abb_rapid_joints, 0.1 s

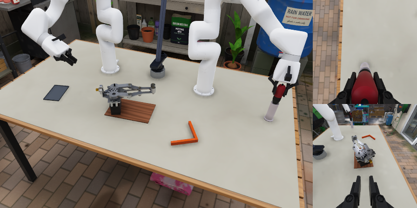R joints -10 -6 -19 130 46 91 -133, 418 -322 261, 0 85 -53, 100 0 0, 18. L joints -23 -23 -57 140 3 48 99, 181 712 186, 37 0 -93, -1 -100 0, 37. Camera 1285 499 881, -72 -28 -64, -37 93 0
T_ROB_R: MoveAbsJ [-9.8,-6.3,-19.2,130.2,46.1,91.3,-132.9], vmax, fine, tool0;
T_ROB_R: g_MoveTo 18.0;
T_ROB_L: MoveAbsJ [-22.6,-22.9,-57.2,140.3,3.1,48.3,99.2], vmax, fine, tool0;
T_ROB_L: g_MoveTo 36.8;

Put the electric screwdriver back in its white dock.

T_ROB_L: MoveAbsJ [-22.4,-22.8,-57.4,140.1,3.2,48.3,99.0], vmax, fine, tool0;
T_ROB_L: g_MoveTo 62.0;
